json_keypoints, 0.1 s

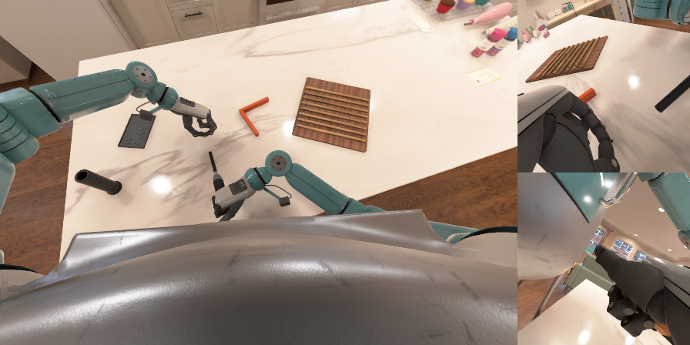R 208 103 56, -41 48 -78, -19 79 58, 0, tips 67 94 79, 22 37 62, 5 34 56. L 481 152 53, -32 -8 -94, -21 98 -1, 0, tips 18 -39 106, 20 -51 108, 7 -45 63. Base. Head -4 68. Camera 136 -4 550, 37 -3 -93, -7 -100 0
{"right": {"points": [256.8, 45.7, 149.4, 210.0, 95.0, 50.0, 206.2, 110.8, 61.6], "thumb": [67.2, 93.8, 79.2], "index": [21.9, 37.5, 62.1], "middle": [4.9, 34.4, 56.5]}, "left": {"points": [520.0, 161.4, 166.2, 479.1, 161.5, 52.9, 483.4, 141.9, 53.1], "thumb": [18.1, -39.3, 106.0], "index": [19.7, -51.3, 107.9], "middle": [6.7, -45.4, 63.0]}, "base": [0.0, 0.0, 0.000], "head": [-0.068, 1.186]}

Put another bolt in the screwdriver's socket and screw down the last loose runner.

{"right": {"points": [256.3, 47.4, 150.1, 210.2, 95.9, 49.9, 206.3, 111.7, 61.4], "thumb": [63.5, 95.9, 79.0], "index": [22.7, 39.9, 58.7], "middle": [5.0, 39.0, 55.0]}, "left": {"points": [527.5, 160.8, 165.9, 485.7, 159.8, 53.0, 490.4, 140.4, 53.1], "thumb": [18.9, -44.3, 103.1], "index": [19.7, -46.2, 104.6]}, "base": [-0.1, 0.2, 0.000]}
